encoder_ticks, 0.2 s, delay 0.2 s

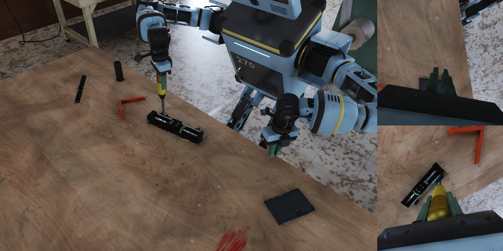R joints 133 51 -95 115 -80 91 84, 459 -228 195, 0 1 -100, -35 -94 -1, 35. L joints 123 67 -96 129 89 -87 122, 399 292 121, 0 0 -100, -87 50 0, 11. Torso joints 370. Base. Camera 1092 535 879, -53 -50 -68, -70 72 1
3560,2629,969,3358,1139,3084,3005,35,3449,2815,955,3516,3062,1061,3432,11,370,0,0,2048

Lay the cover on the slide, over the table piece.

3601,2619,1003,3338,1187,3138,3004,25,3448,2815,955,3516,3062,1062,3432,11,370,0,0,2048
